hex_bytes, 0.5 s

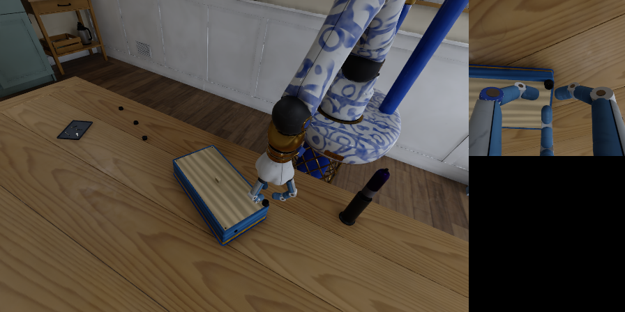R 131 473 364, 0 100 1, 16 1 -99, 28, tips 0 -22 132, 19 11 133, -19 11 133. Base. Camera 577, 6 68 73, 100 -9 0

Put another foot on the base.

800800800800800800CDA80080080080080080080080080076C463800
